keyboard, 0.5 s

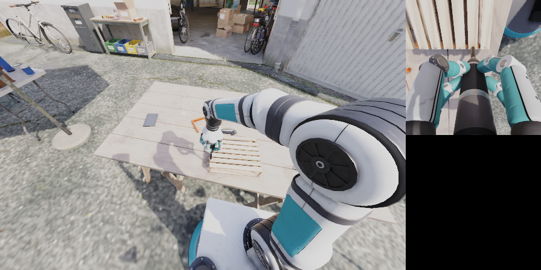R 47 595 403, 2 100 -1, -86 1 -50, 28, tips 0 -22 145, 22 -7 145, 13 18 145, -13 17 144, -21 -7 145. Base. Head 13 51. Camera 1577, 0 78 63, 100 0 0

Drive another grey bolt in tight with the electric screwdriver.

> a3 x14 thumb 0 1 0 middle 0 -1 -1
